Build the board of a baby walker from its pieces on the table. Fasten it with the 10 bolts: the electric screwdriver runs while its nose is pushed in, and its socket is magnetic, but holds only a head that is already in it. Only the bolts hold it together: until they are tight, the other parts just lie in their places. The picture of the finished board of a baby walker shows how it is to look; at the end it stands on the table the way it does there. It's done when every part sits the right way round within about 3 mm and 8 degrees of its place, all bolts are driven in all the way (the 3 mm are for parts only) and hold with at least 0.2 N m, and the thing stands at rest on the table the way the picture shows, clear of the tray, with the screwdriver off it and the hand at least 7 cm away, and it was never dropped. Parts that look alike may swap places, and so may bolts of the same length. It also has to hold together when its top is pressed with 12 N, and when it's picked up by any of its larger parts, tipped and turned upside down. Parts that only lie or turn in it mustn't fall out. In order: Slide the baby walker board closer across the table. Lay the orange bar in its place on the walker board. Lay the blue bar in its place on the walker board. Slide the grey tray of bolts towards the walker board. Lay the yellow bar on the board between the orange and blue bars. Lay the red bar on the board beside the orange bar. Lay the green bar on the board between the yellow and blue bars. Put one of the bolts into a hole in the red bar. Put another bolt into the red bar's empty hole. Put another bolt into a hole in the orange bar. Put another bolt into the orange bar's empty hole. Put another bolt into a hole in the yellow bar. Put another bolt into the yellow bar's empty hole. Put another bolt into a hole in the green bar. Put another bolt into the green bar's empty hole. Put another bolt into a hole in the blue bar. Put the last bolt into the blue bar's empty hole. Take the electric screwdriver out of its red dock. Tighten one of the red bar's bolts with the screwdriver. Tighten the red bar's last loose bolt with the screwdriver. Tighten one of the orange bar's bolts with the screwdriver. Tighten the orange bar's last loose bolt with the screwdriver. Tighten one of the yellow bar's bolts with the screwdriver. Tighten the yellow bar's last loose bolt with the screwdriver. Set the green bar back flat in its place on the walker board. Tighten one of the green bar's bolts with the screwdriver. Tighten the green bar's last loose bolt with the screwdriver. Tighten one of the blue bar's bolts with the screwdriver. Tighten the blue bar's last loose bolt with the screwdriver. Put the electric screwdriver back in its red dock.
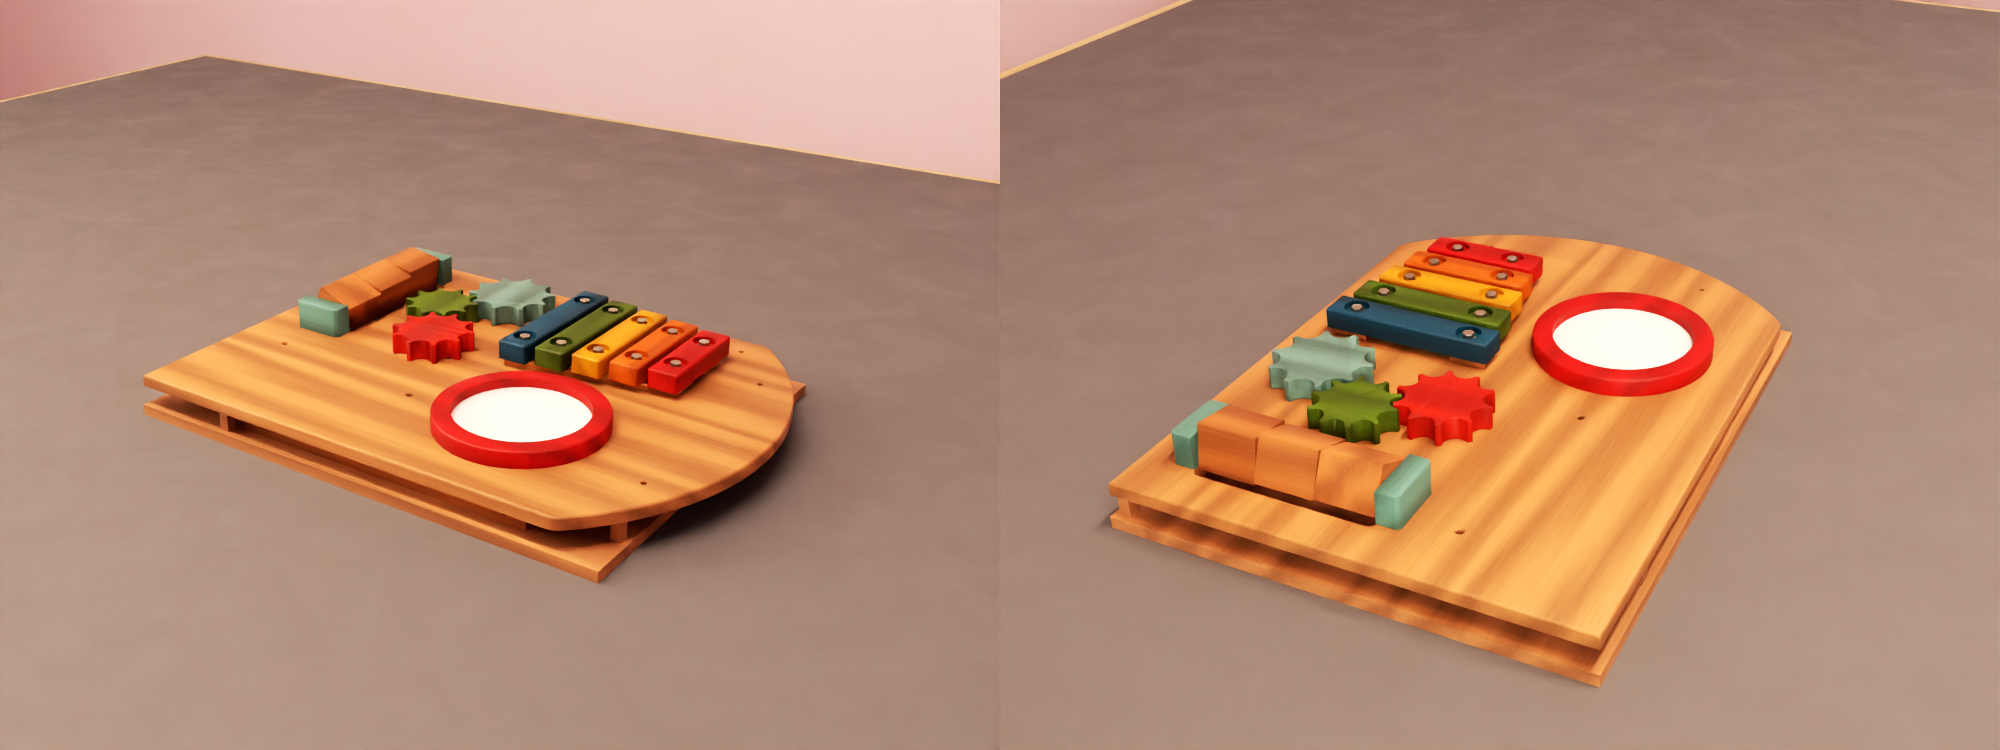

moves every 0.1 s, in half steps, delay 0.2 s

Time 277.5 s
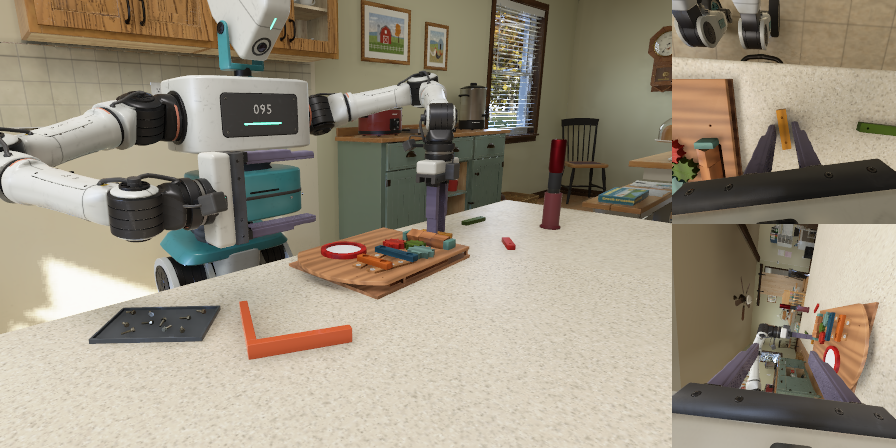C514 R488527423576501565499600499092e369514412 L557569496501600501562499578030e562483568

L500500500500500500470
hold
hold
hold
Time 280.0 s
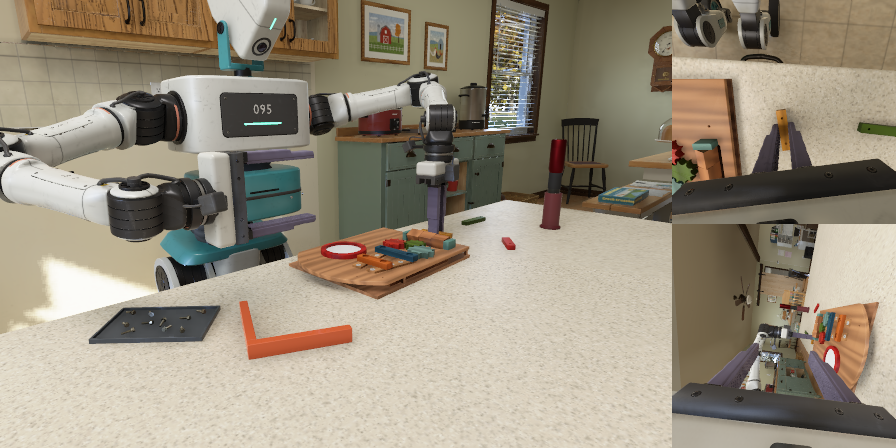C514 R488527423576501565499600499092e369514412 L557569495501600501562499578016e562482568

Re498494499 L492424488496492507500
R500500500 L478430470486476522500
L464444456478464537500
L455462448473456546500
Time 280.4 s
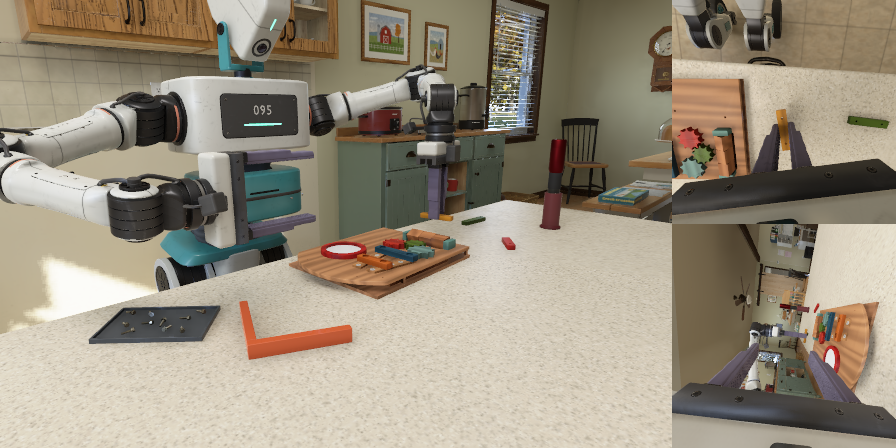C514 R488527423576501565499600499092e369514412 L556555493497600498558504581016e561478570

L452474442475454553500
L452474439477454557500
L454472441480456559500
L454470444484460563500e503528508
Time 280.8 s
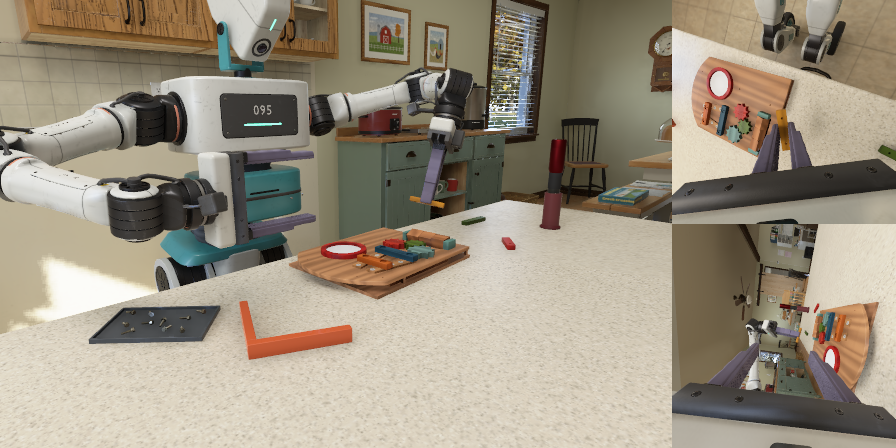C514 R488527423576501565499600499092e369514412 L546546481467591474522534591016e561484574

L454470444489464565500
L455470445492468567500
L457468446493470568500
L462468446495474570500
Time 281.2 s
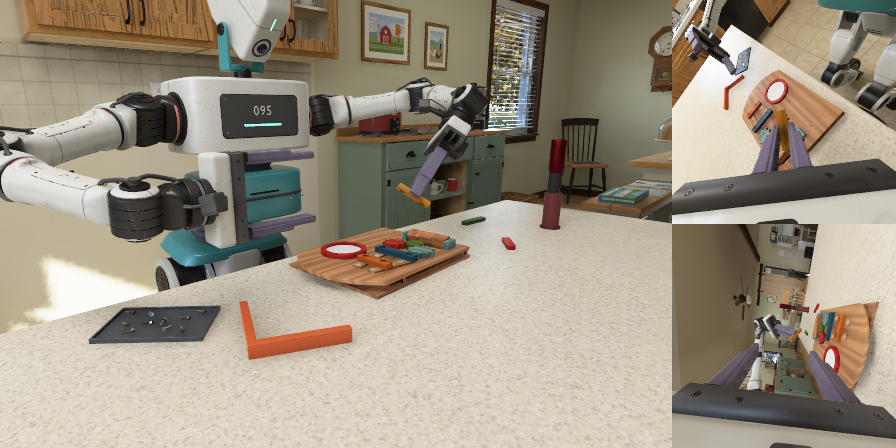C514 R488527423576501565499600499092e369514412 L535539468440564452476542587016e562490574

R505500504 L461466444498480572500
R512500511 L458464442498486575500
R527500524 L449464440499490565500e503548454
R545500540 L441472437499494550500
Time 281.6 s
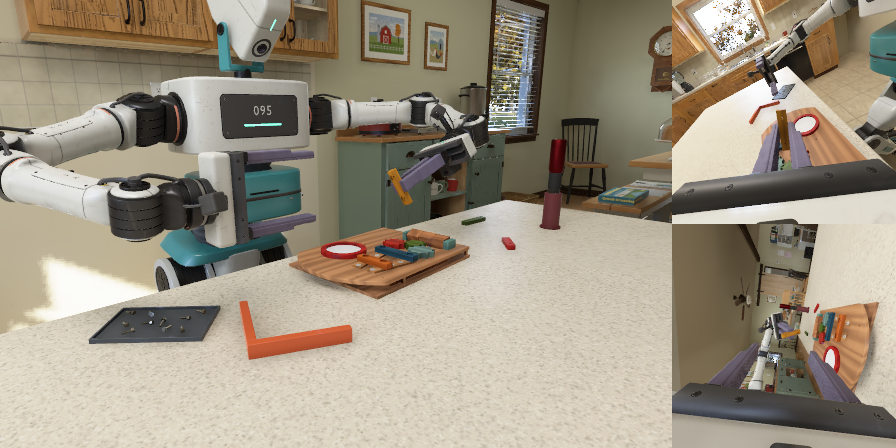C514 R489527424576501565499600499092e370514411 L525531455424520438441517579016e564501569

R555500546 L439482442499498531500
R552500543 L449494455
R539500534 L461500469500498503500e498504472
R526502525 L470500482
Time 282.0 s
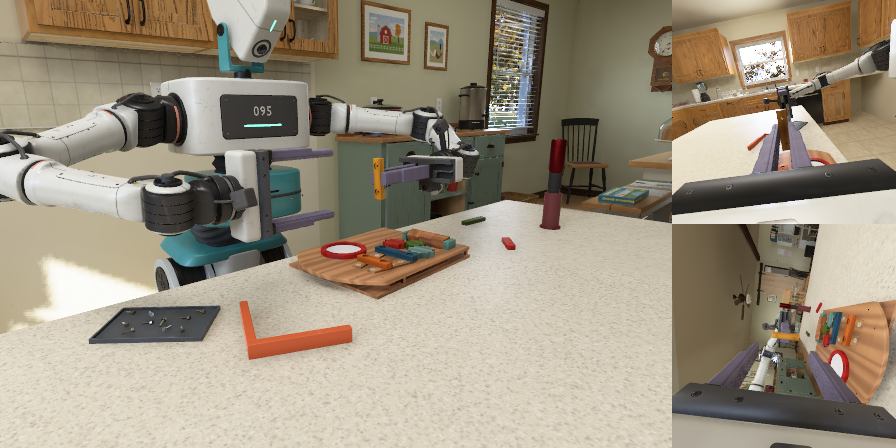C514 R500527433576501565499600499092e377517410 L513527442422500437437502578016e563509558

R515502513 L482500490500500500500
R506502505 L493500496
hold
hold
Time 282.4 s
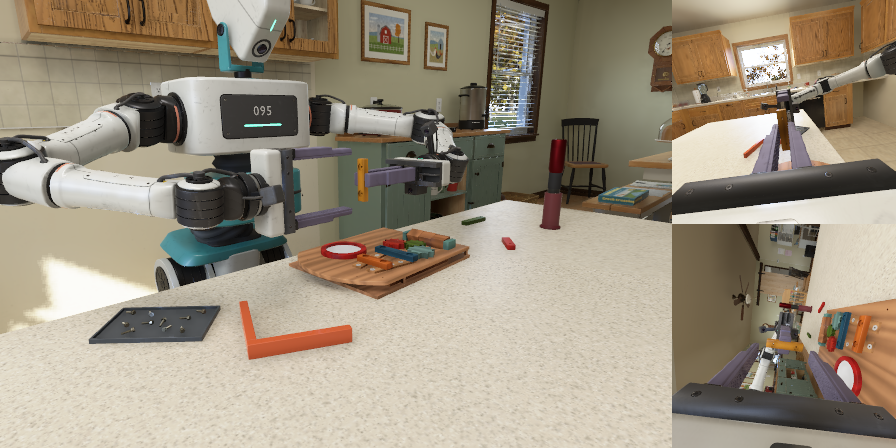C514 R504528436576501565499600499092e379517409 L509527439423500436436501577016e563509556

L500500500
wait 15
R502500501500500500496
R509502505
R516502509500500500495
R522502514
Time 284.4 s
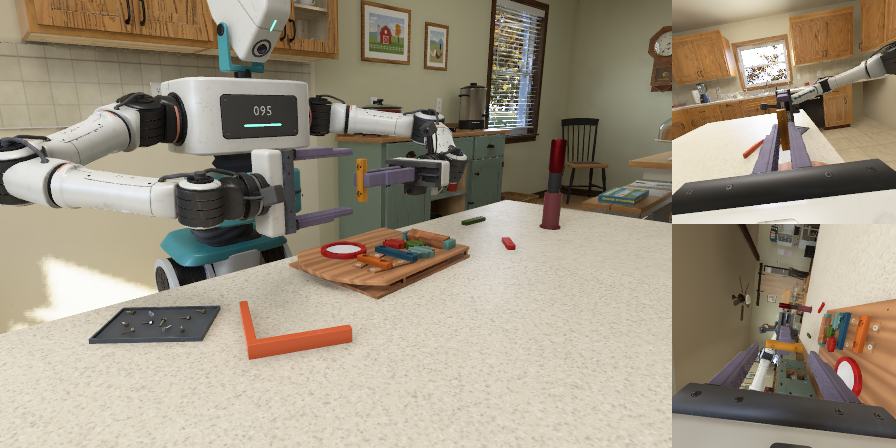C514 R504528437576501565499600499088e380518409 L509527439423500436436501577016e563509556

R522502514
R516502512
R509502508
R503502503498500499503
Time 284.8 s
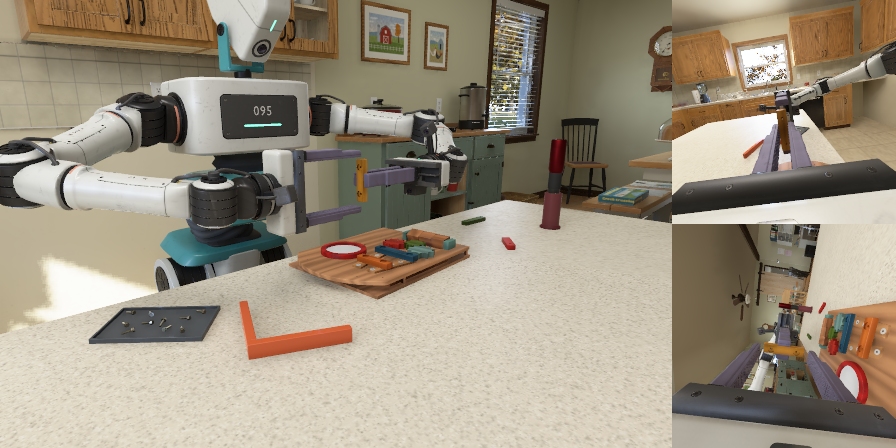C514 R509528440576501565499600499087e384519409 L509527439423500436436501577016e563509556

hold
hold
R500498500500502500495
R500500500500502500495e498492499
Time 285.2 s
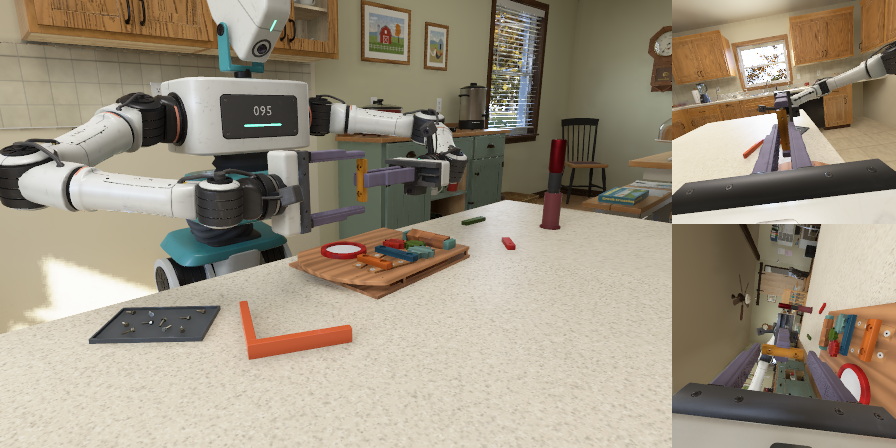C514 R509528440576501565500600499090e384519409 L509527439423500436436501577016e563509556

R500500500
R500500500500500500495
R500500500500500500495
hold
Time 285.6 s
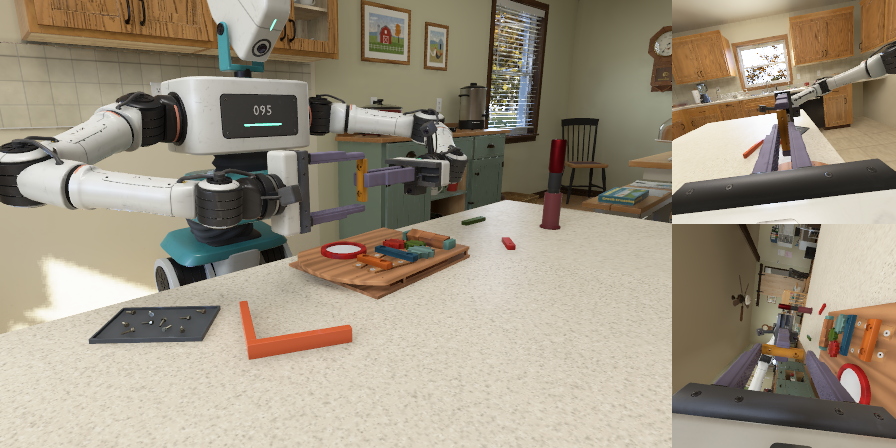C514 R509528440577501564500600499082e384518409 L509527439423500436436501577016e563508556

R500500500500500500495
R500500500500500500495
hold
hold
hold
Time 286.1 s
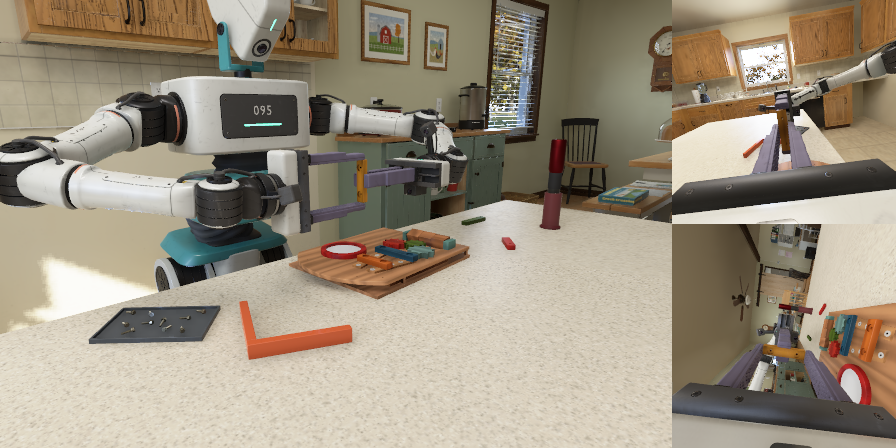C514 R509528440577501564500600499077e384518409 L509527439423500436436501577016e563508556

hold
hold
R500502500500500500495
hold
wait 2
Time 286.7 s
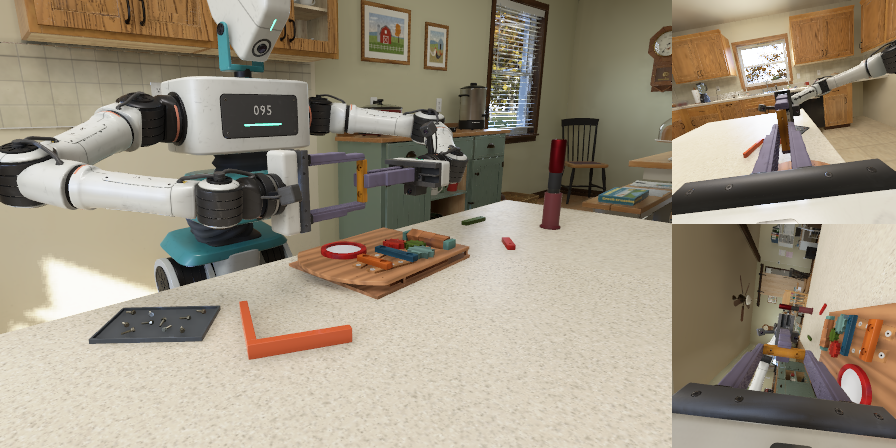C514 R509528440577500564500600499076e384518409 L509527439423501436436501577016e563508556

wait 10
L500498500499500502515
L500498500499500502514
hold
hold
R498498499 L502502501
R489498491 L511502509
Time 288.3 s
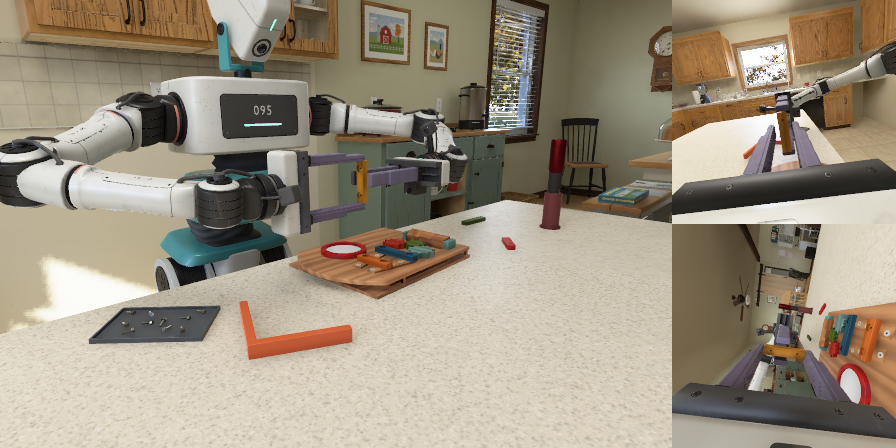C514 R509528440577501564500600499076e384518409 L509526439423500436436501577030e563508556

R483502483496500502500 L525500520
R486510483476498503500 L546500532504500498500
R493518486455496503500 L565504544510500495500
R505526491439492505500 L583518548526500488504
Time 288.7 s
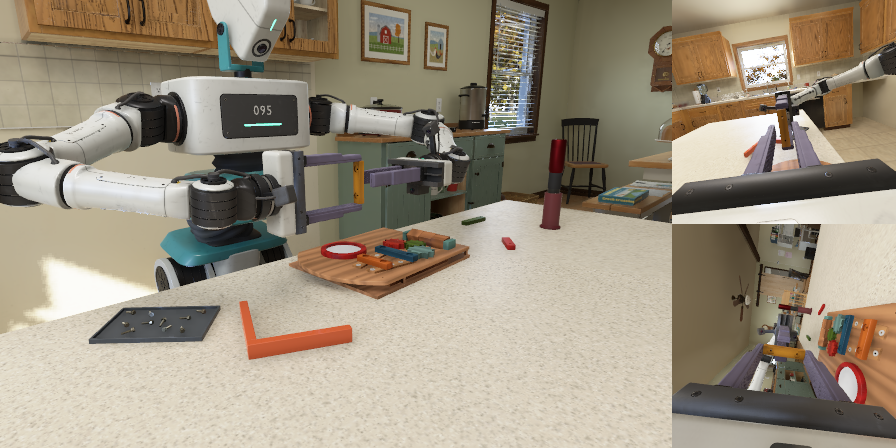C514 R507529438577503564499600495076e382516409 L513527442423500436436501577030e563508560

R514532496431488506500 L592530546544498477500e503432524
R520532496427484508500 L597540537558494471500
R520530496428478509500 L598546530564490466503
R517530496431474512500 L603550531566486464500e489422470
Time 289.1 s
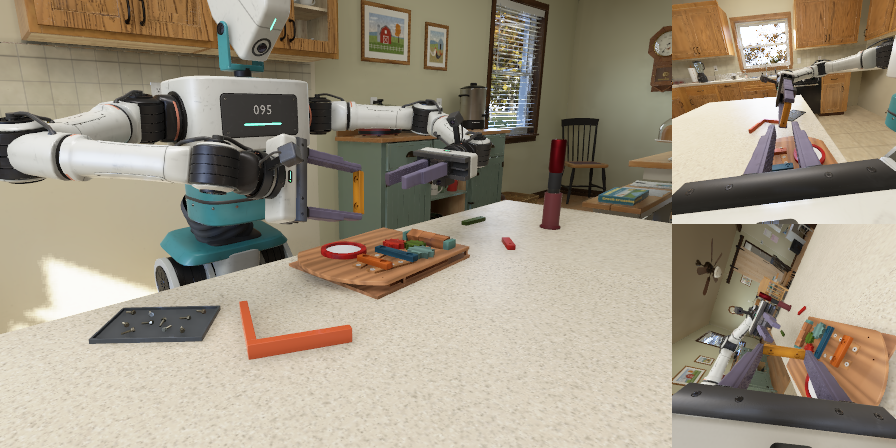C514 R508534436571536560499587450076e387503406 L531531452425524438435490575034e564495565

R515526495434470511500 L607546535567482463500
R514526493436464513500e573438508 L610542538564480460500
R514524493437460517500 L610540538561478458500e485454447
R514526493440458520500 L613542538559474456505e488478444
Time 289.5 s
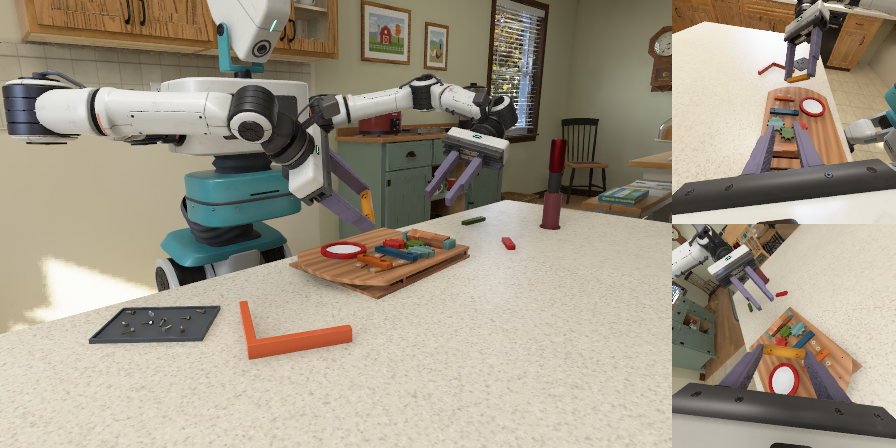C514 R512540435555569547508551415076e402490406 L554541460444569454422475558033e561480558

R514524491445456521500 L614540536556472454503e487490438
R512520489449452525500 L609534537551472454500e487494438
R511522491452450527500 L597534535544474456500e489506445
R512520492458452527500 L570538524529482467500
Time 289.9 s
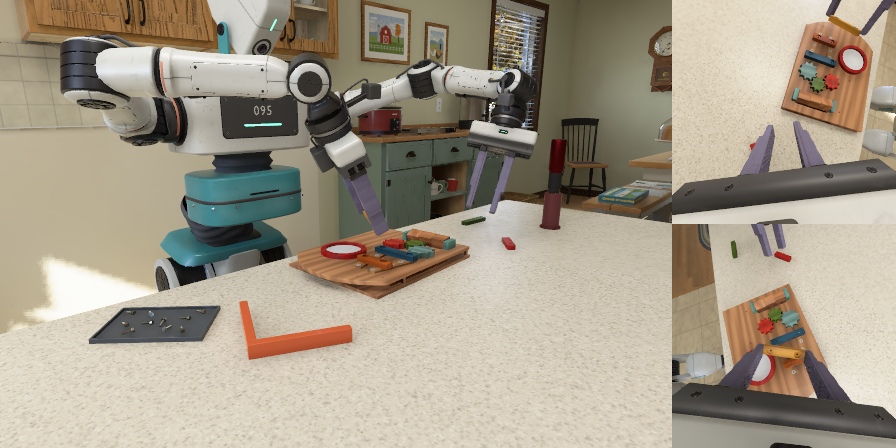C514 R515546432527594523539511408076e422480413 L581551469481597486405486528038e559477546

R509524492465456528500 L538544512517490480500
R505534497476468521500 L514536505508496491500
R503544500485480514500 L503526500
R501538498492490506500 L498512499500500497500
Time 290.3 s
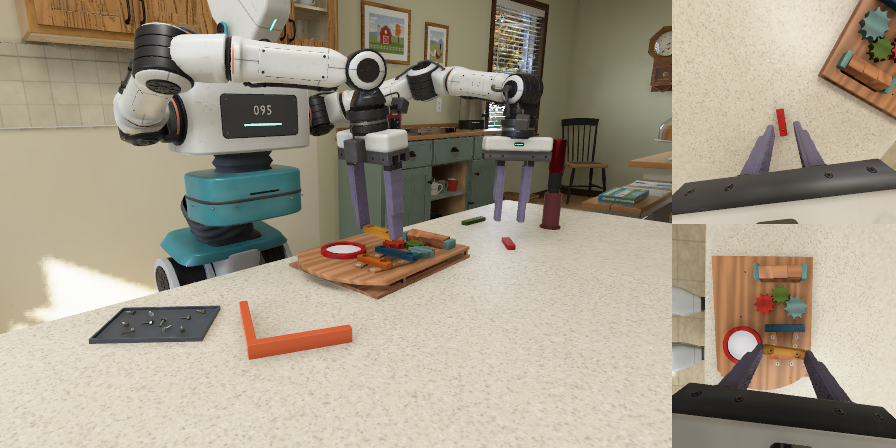C514 R518550431505600503564499423076e440478424 L591558473498600500402498517036e558480539

R498524499 L498504499
R498510499
hold
hold
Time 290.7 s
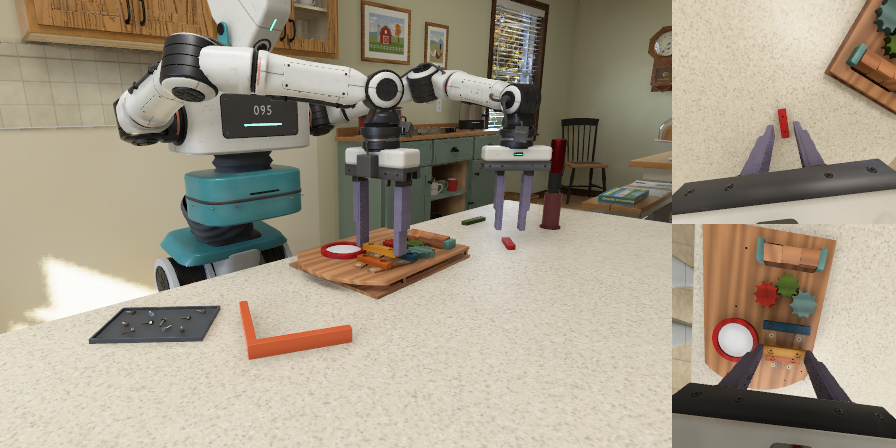C514 R518557431501600498569498427076e443480425 L592561473499600500401499517036e558480539

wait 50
R499502502
R500506503
R502512501500498500500
R502514501
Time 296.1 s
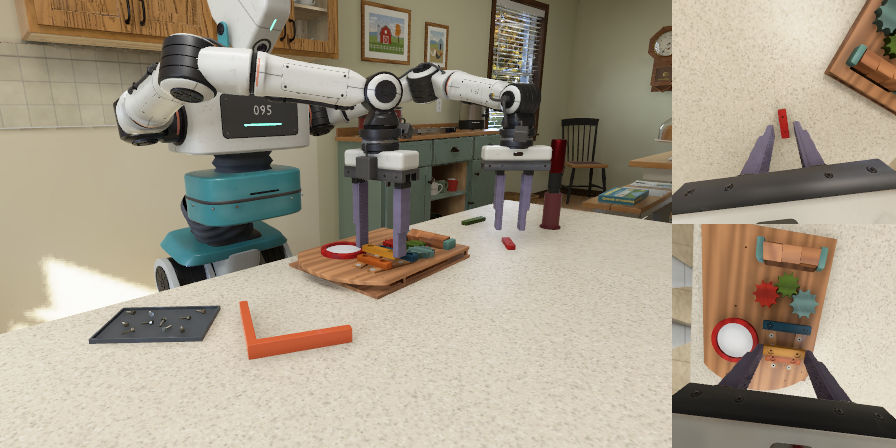C514 R518558431501600499569499427076e443481425 L591561473499600500402499517036e558480539

R500512500
R500510500
R501508498
hold
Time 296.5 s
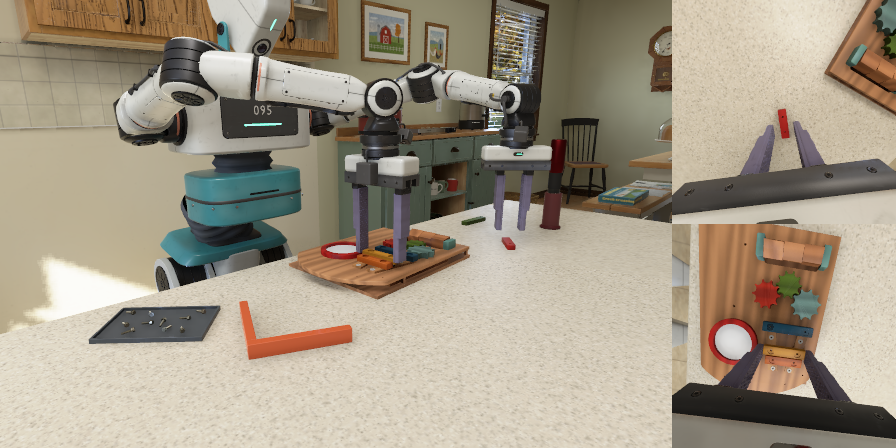C514 R518560431500600499569499428076e443482425 L591561473499600500402499517036e558480539

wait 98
R500502500500500500514 L500500500500500500503
R500502500500500500505 L500506500
L500514500500502500495
R500494500 L500528500
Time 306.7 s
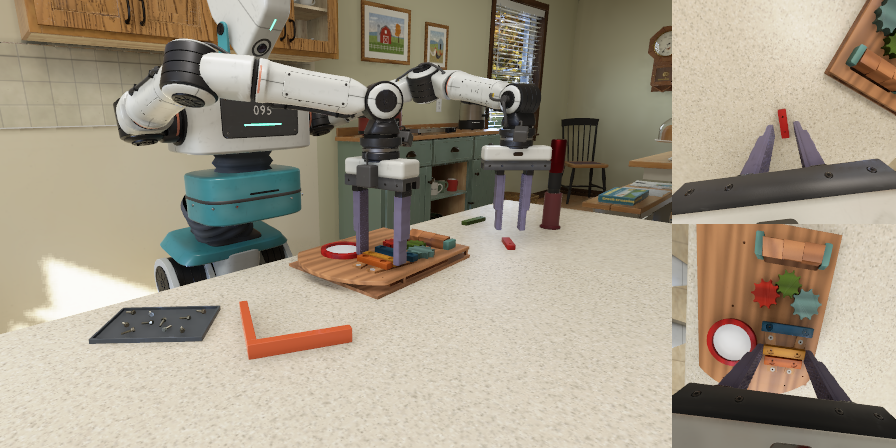C514 R518561431500600499569499428076e443482425 L591561473499600500402499517036e558480539

R500482500 L500538500
R496464499504506495500 L502534501
R490446496511518488500 L500522500500500500461
R483448495521532479500 L500512500
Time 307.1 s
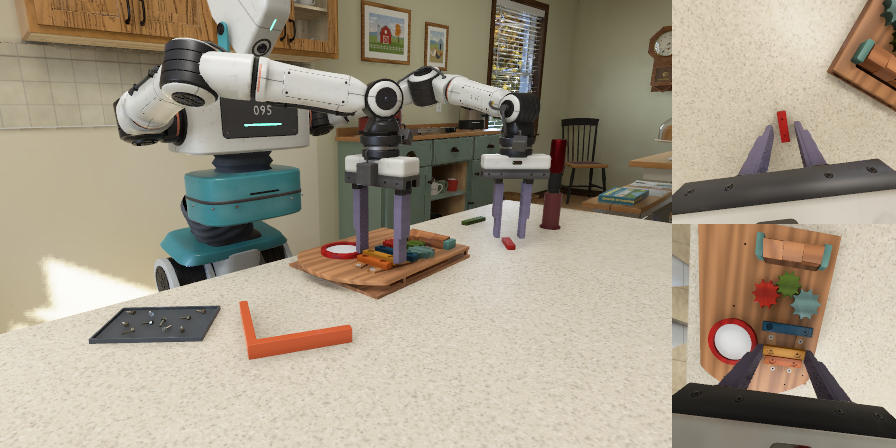C514 R518557431502600500568499427081e442481424 L592568473499600500402499518039e558483539

R477464496532542472500
R471474493542548470500e386514442
R470476492548550473500
R470474492551548475500
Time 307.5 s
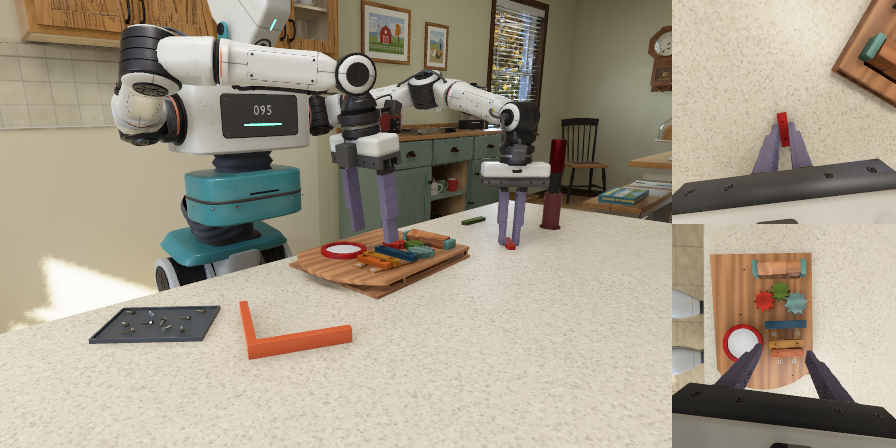C514 R512548430523596518544506410081e422480413 L592569473499600500402499518016e559484538

R470476492554546478503
R468474494558542482500
R468474494561540485500
R468472494563536486500
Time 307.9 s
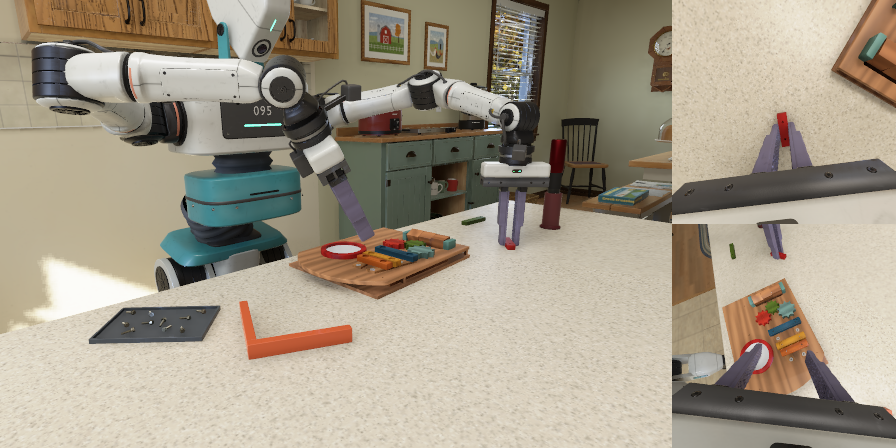C514 R506543428546580538517534407081e397489406 L592569473499600500402499518016e559484539

R468470494564532487503
R467468492567526490495
R465468491569522491500
R464470490569518494500
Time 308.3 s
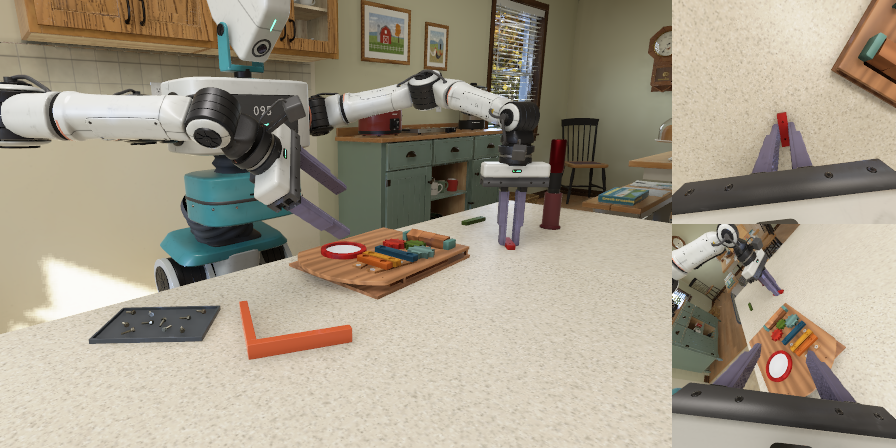C514 R498536427568547557499577437084e380501407 L592569473499600500402499518016e559484539

R465470488566514494505
R470474489558508495500e475524510
R477478490546504495500
R485484492534502498500
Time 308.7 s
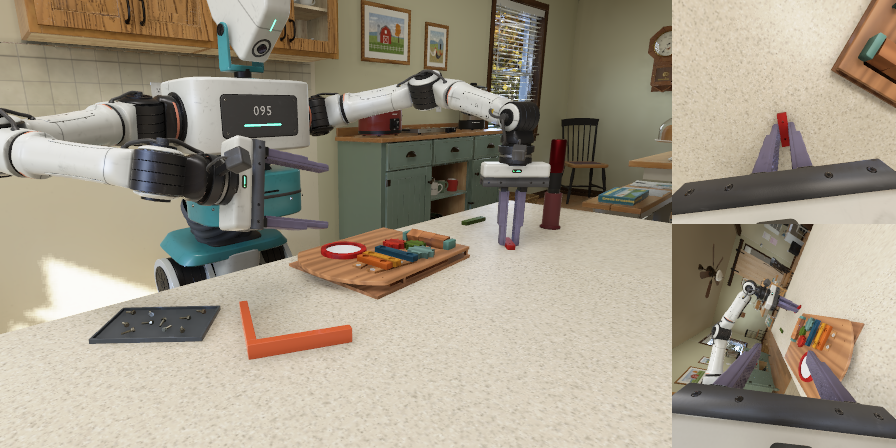C514 R491531425575517563498597476084e371509410 L592569473499600500402499518016e559484539

R491490495523500498500
R495496496511500499500
hold
hold
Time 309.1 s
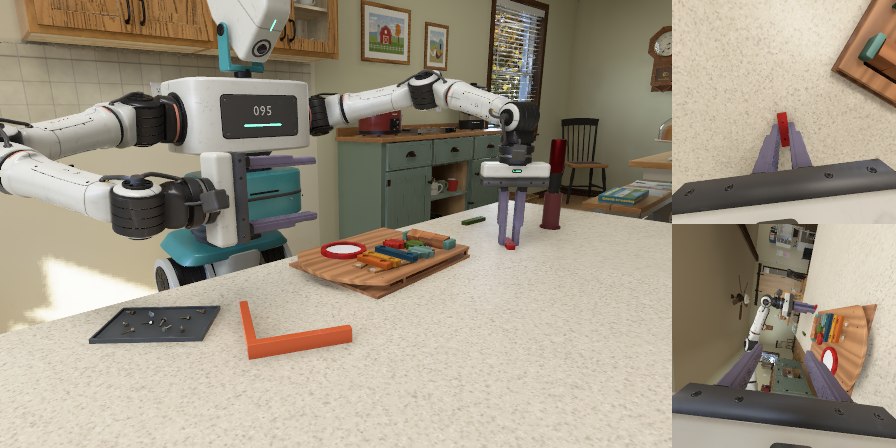C514 R488528423577501564499600499079e370511411 L592569473499600500402499518016e559484539

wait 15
L500498500
L500488500
L498470499
L500444497
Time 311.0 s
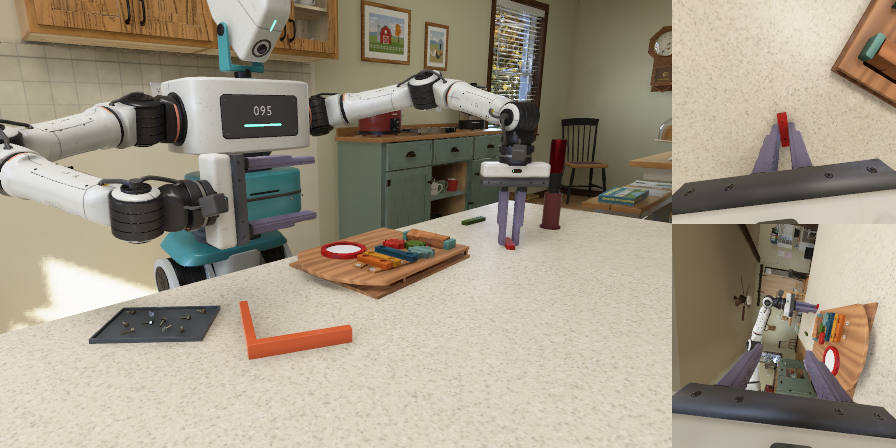C514 R488528423577501564499600499079e370511411 L592568473499600500402499518016e559484539

L492428493496502505500
L461426484484506518500
L428436476472512532500
L403450468460516542500
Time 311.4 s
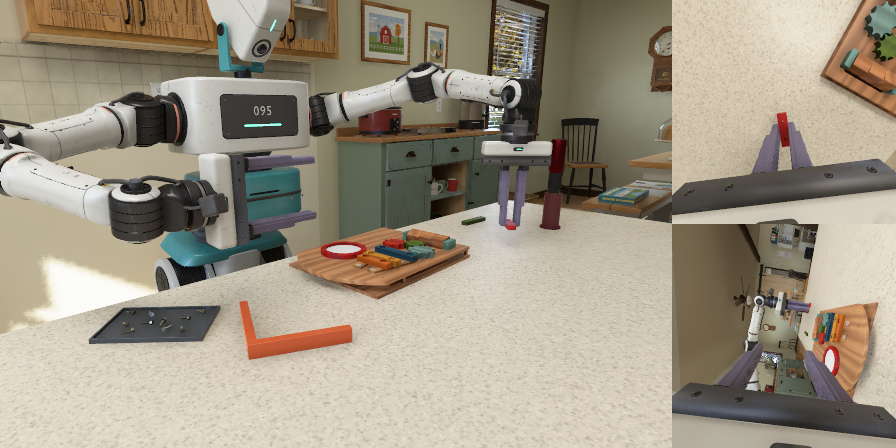C514 R488528423576501564500600499079e370511411 L586553470490599492403492522016e558479542

L390462459454518550500
L387468459447518552500
L388466461445516550500
L388460463444516549500e511556555
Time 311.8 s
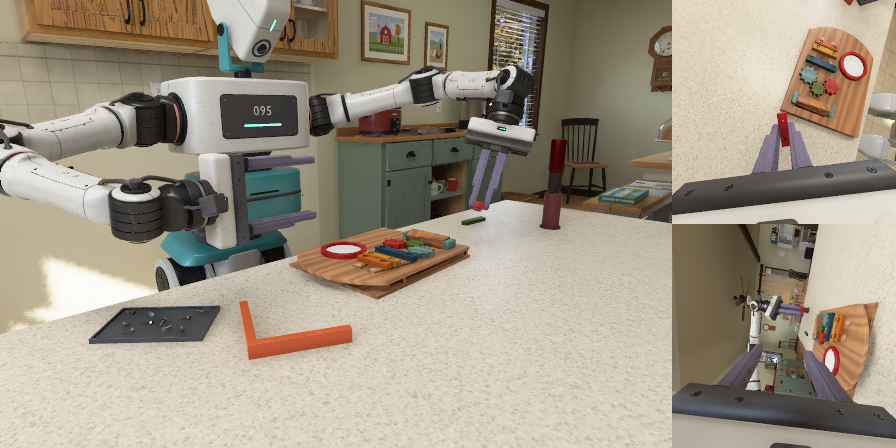C514 R488528423576501564499600499079e370511411 L562544462455581463414471541016e562485555

L390458465442514548500
L393456467441510546500
R503502503502500501500 L396456470441508544500
R511500509505500504500 L400458468443506541500
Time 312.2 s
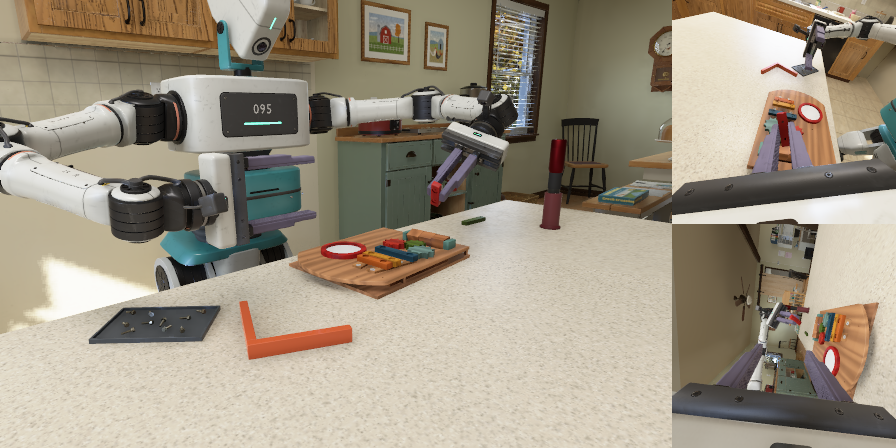C514 R488528423577501564499600500079e370511411 L538534455429540442430467563016e564498565

R523500520508500507500 L404464464451504534500e495566496
R542500537514500512500 L409476458463502527500
R554498547520500517500 L418486454479500518500
R554496547521500516500 L436492457489500509500
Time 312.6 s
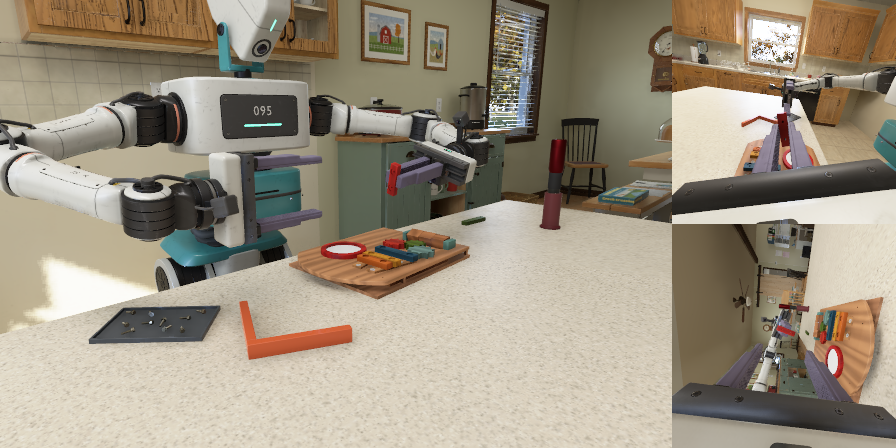C514 R493528428576501564494600506079e373512410 L520528448423506437438474574016e563512565

R545500537517500514500e533496492 L454498465
R530502524511500509500 L471500475
R518500513506500505500 L483504486500498500500
R508502507 L492504493
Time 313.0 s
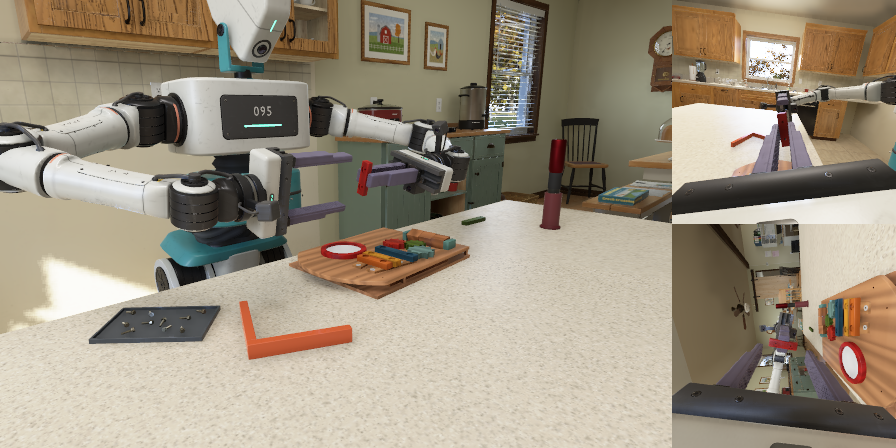C514 R503528436576500565483597519079e380512408 L509526440423500437439475575016e562516558

R502500501500502500500
hold
hold
hold
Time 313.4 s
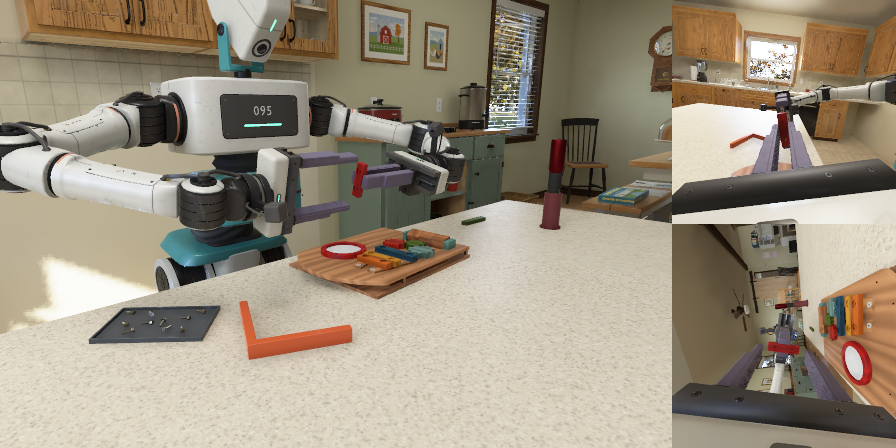C514 R504528437576501565483597519079e380512408 L508527439423499436438475575016e562516557

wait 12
R500500500500500500496
R504500501
R509500505500498500495
R513500509
R515502513
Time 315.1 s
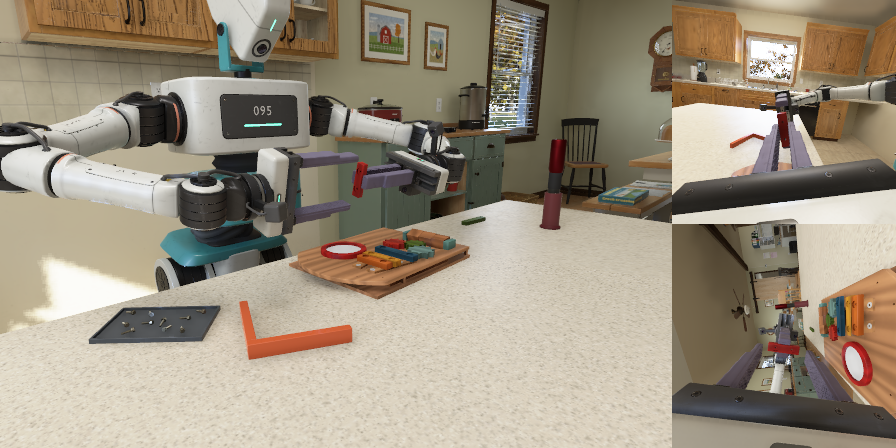C514 R505528438576500565483597519074e381512408 L508527439423500436438475575016e562516557

R514502512
R511502509
R508500507
hold
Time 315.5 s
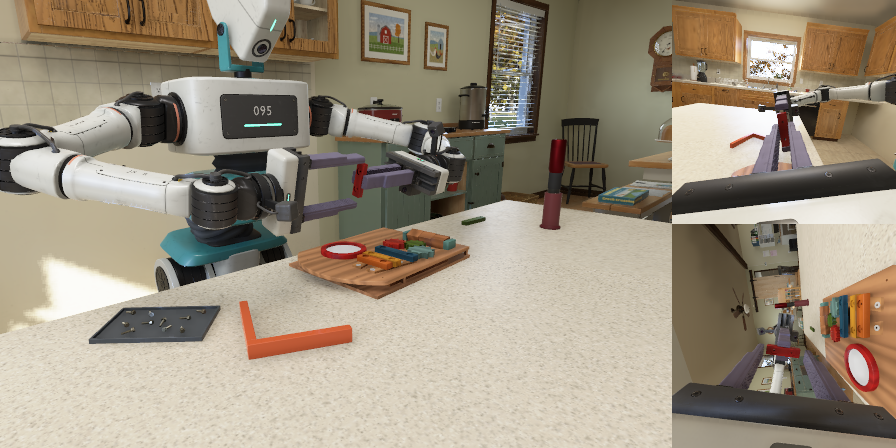C514 R508528440576500565483597519074e384513408 L508527439423500436438475575016e562516557

R500500500500500500503
R500500500500500500495
hold
R500500500
R500500500500500500495
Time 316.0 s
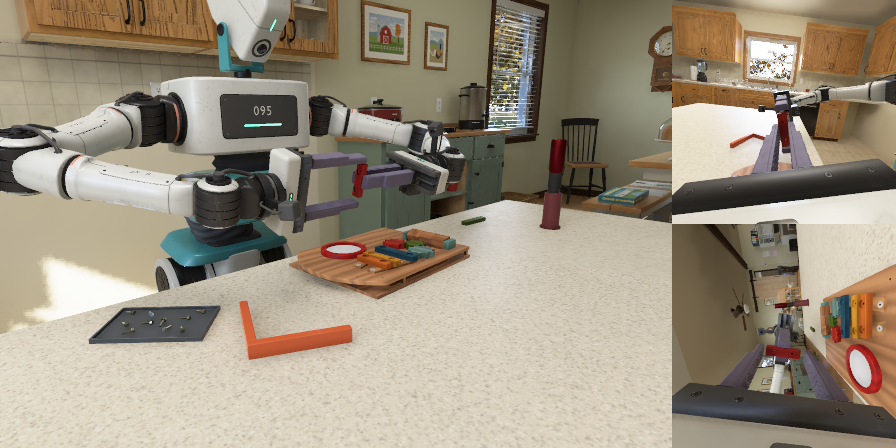C514 R508528440576500565483597519072e384513408 L508527439423499436438475575016e562516557

hold
R500502500500500500495
hold
hold
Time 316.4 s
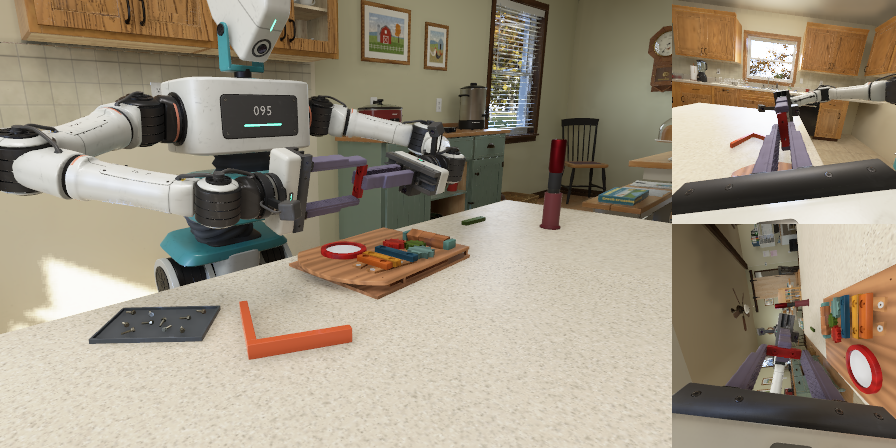C514 R508528440576500565483597519063e384513408 L508527440423500436438475575016e562516557

hold
R500502500500500500495
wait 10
L500498500499500502515
L500498500499500502514
hold
hold
hold
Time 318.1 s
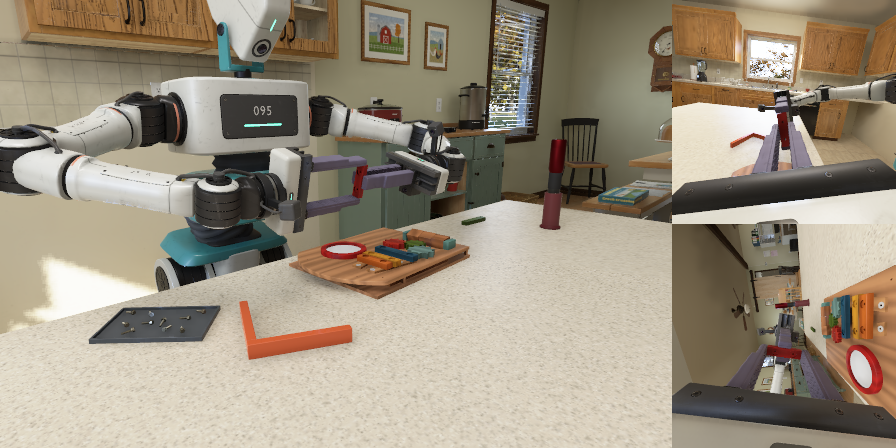C514 R508528440576500565483597519062e384513408 L508527440423500436438475575016e562516557

hold
R498498499 L502502501
R491500492 L512502508
R483502486497500500500 L524504518
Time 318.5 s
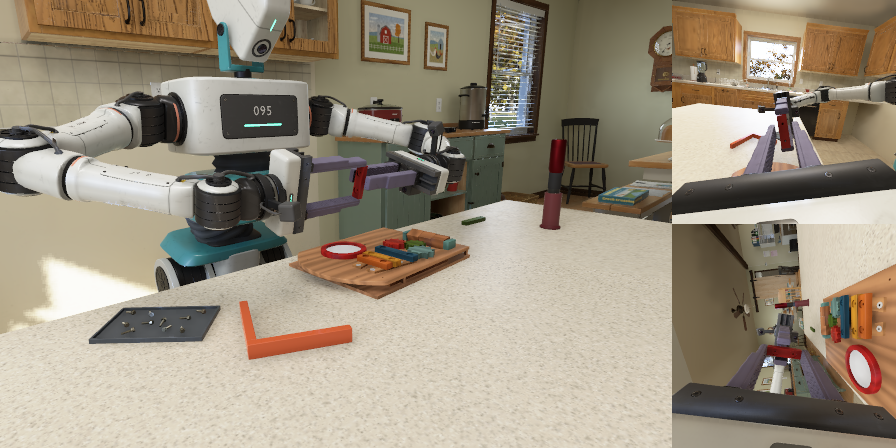C514 R508528440576500565483597519062e384513408 L508526440423499436438475575030e562516557

R483508480479498500500 L544506538501500498500
R487516478460498500500 L560508556504500493500e505476549
R498520485443494501500 L570514569510502482500
R505524491433490500500 L570522578517502472504
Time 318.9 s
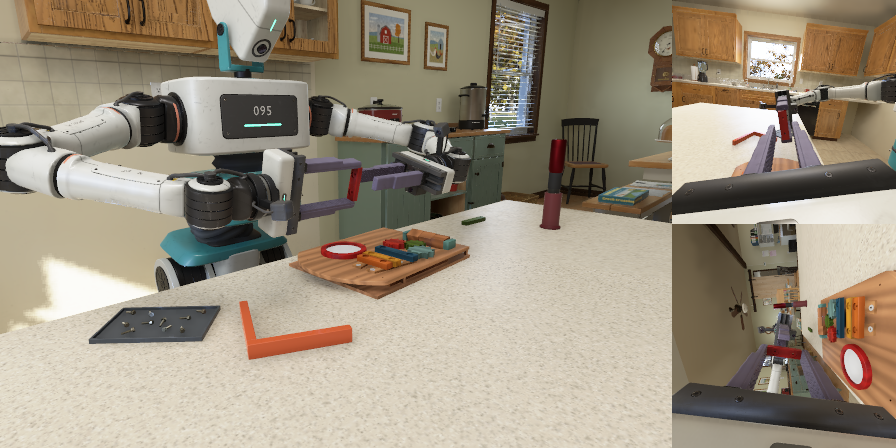C514 R505530436575510565483599504062e382510408 L518528447423502436438476574030e562514565

R509528492431484500500 L575528579522502463500
R508528491429480502500e534440495 L574528576525504456500
R509526487431476503500 L574530576527504454500e495450539
R508526485432472505500e545442500 L575532581527506454500
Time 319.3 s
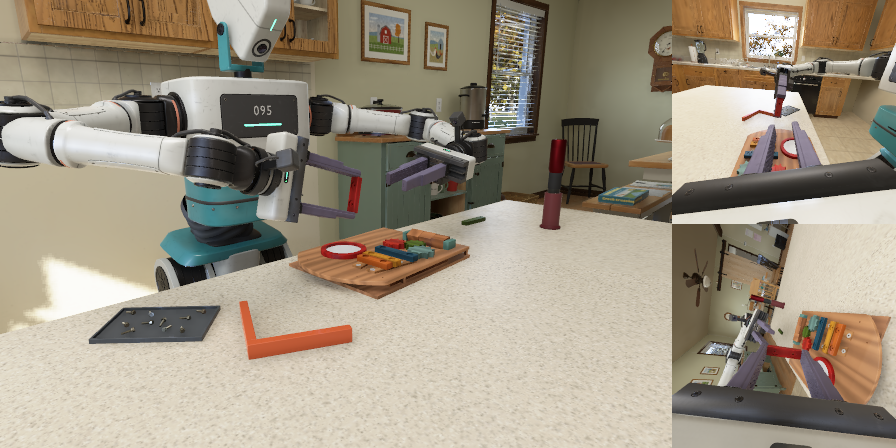C514 R506535434568543559486587453062e387499406 L534533464427531439433482572034e562503577

R509528487435468507500 L577534586527506454500
R508520485437464508500 L579526585527506454500
R506524487441460510500 L578530587530508454500
R508524485444458512500 L578532587530508454500e494476516
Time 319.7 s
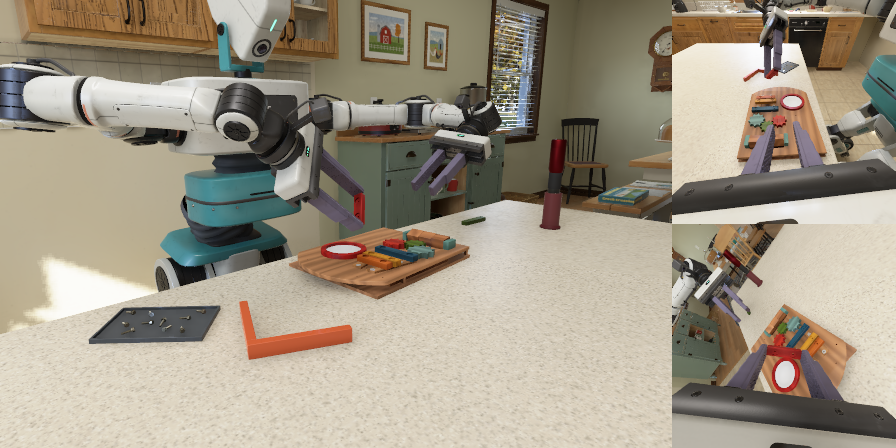C514 R508540431555569547497558419062e398487407 L548539480439561449431490571034e560497585

R506522487447454515500 L577532586530510457500
R502520489449452519500 L575528584530510457504
R501520487452450522500 L579526585531510455500
R502518486456448523500 L582522588533510457500
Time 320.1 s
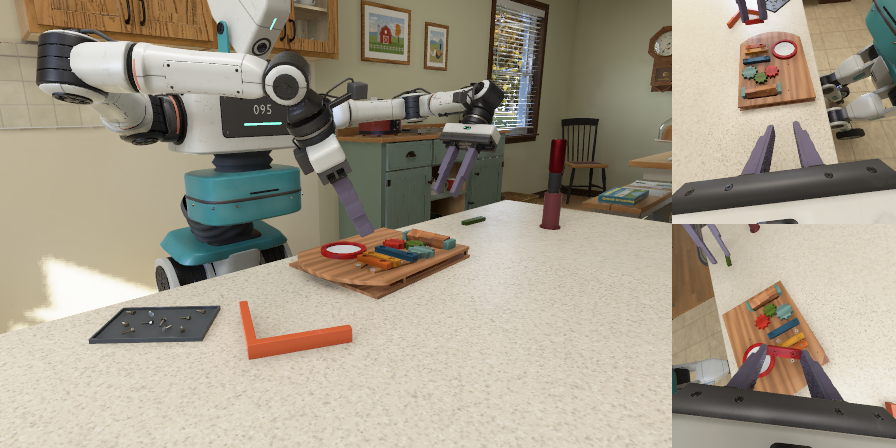C514 R509545427530592526528517406062e414478411 L567547502464589471433498575034e559494589

R502520486462448525500 L582524585531510461500
R502522489468452525500 L574528576529510464500
R501534493477466520500e556498533 L556536554522508472500
R500544494487480512500 L533542532514506483500e499500504
